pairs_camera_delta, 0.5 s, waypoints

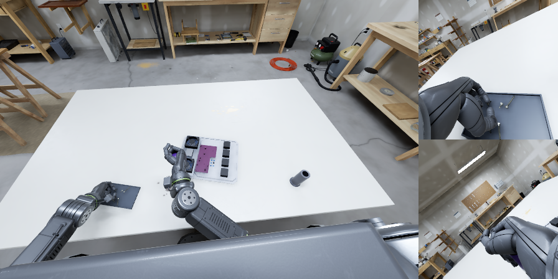R -160 34 533, -82 -42 39, 56 -70 45, 0, tips 30 55 86, 17 32 57, 5 30 59, -7 24 57, -18 23 57. L -412 232 657, 21 47 86, 50 70 -51, 3, tips 14 -28 90, 15 -51 92, 6 -36 62, -8 -34 55, -18 -33 50. Base. Head -6 54. Camera 1454, 0 -59 -81

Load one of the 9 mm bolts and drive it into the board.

R: position x=+0 y=+0 z=+0 rotation rx=-0.2 ry=+0.2 rz=-0.1 thumb thumb_x=-2 thumb_y=+2 thumb_z=-2 index index_x=+1 index_y=+5 index_z=-12 middle middle_x=+0 middle_y=+8 middle_z=-17 ring ring_x=-1 ring_y=+11 ring_z=-13 little little_x=-1 little_y=+11 little_z=-19 | L: position x=-1 y=+4 z=+5 rotation rx=-0.1 ry=-0.4 rz=-0.3 grip=-1 thumb thumb_x=+0 thumb_y=+0 thumb_z=+0 index index_x=+0 index_y=+0 index_z=+0 middle middle_x=+0 middle_y=+0 middle_z=-1 ring ring_x=+0 ring_y=+0 ring_z=+0 little little_x=+0 little_y=+0 little_z=+0 | base forward=+0 left=+0 turn_left=+0.0 | head pan=+0.0 tilt=+0.1
